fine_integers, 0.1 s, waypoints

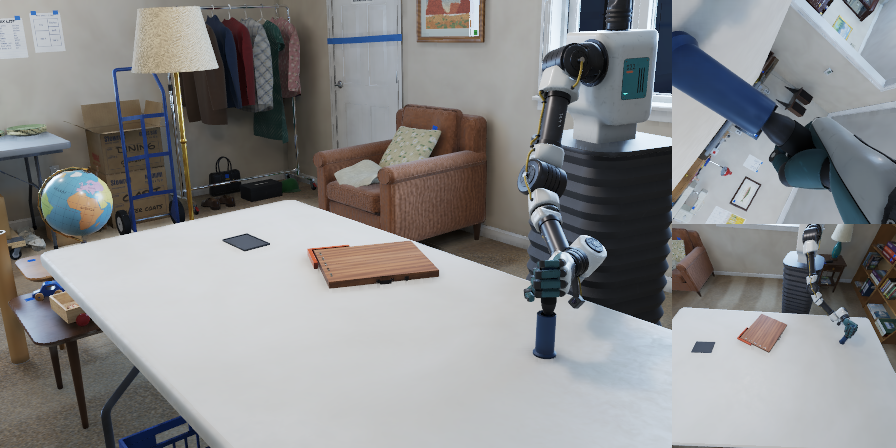R 449 -628 156, -23 -97 -2, 97 -23 3, 0, tips 35 65 102, 20 38 68, 6 37 68, -10 34 62, -23 34 57. Base. Camera 1509 -1410 692, -90 33 -29, 36 93 -4
44852,-62805,15552,14053,10731,-13438,0,3486,6535,10173,1984,3801,6793,571,3694,6769,-966,3392,6161,-2265,3438,5663,0,0,0

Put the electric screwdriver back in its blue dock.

44967,-63063,15752,14062,10587,-13488,0,3379,6837,10049,2097,4598,5594,620,4592,5667,-966,4198,4973,-2368,4334,5263,38,-5,1
